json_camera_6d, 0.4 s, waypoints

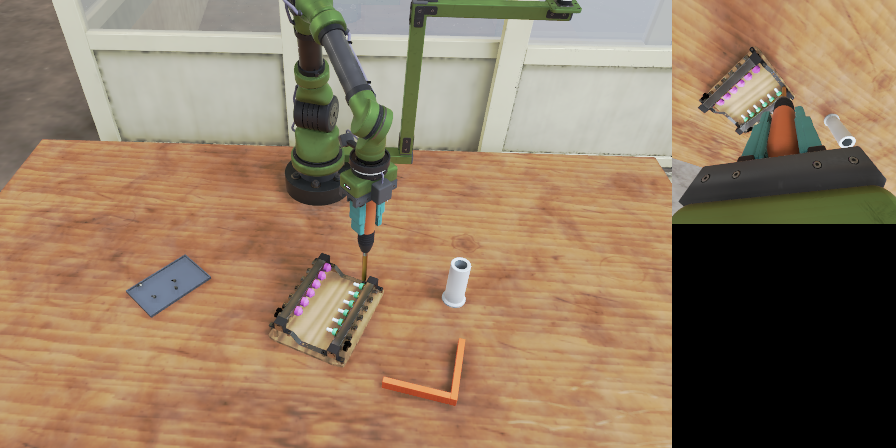R 58 -4 1034, 0 74 68, 80 -41 44, 32. Camera 884, 0 -74 -68
{"arm": {"position": [0.058, -0.004, 1.034], "rotation": [-0.601, -0.540, 0.588, 0.799, -0.407, 0.443], "gripper": 0.032}}

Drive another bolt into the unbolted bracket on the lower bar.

{"arm": {"position": [0.058, -0.002, 1.036], "rotation": [-0.602, -0.540, 0.588, 0.799, -0.407, 0.443], "gripper": 0.016}}
